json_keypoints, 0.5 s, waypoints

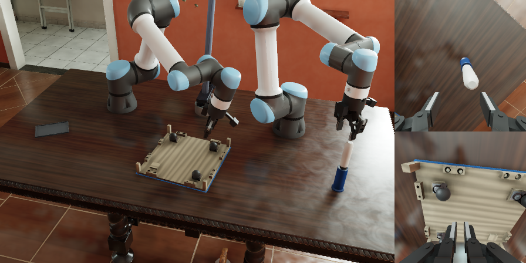R 369 99 131, 0 -31 -95, 100 -2 0, 11. L 417 614 261, -1 -1 -100, 80 60 -1, 62. Camera 1724 401 1075, -80 -20 -56, -25 97 1
{"right": {"points": [370.0, 135.5, 244.8, 353.8, 99.1, 130.6, 385.1, 98.6, 130.6]}, "left": {"points": [418.5, 615.2, 381.3, 450.0, 638.8, 260.7, 384.5, 589.5, 261.8]}}

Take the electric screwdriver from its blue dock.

{"right": {"points": [367.6, 13.4, 280.7, 355.2, -18.2, 164.6, 386.4, -15.4, 164.7]}, "left": {"points": [430.1, 633.8, 374.5, 461.0, 659.0, 254.1, 396.6, 608.3, 254.9]}}
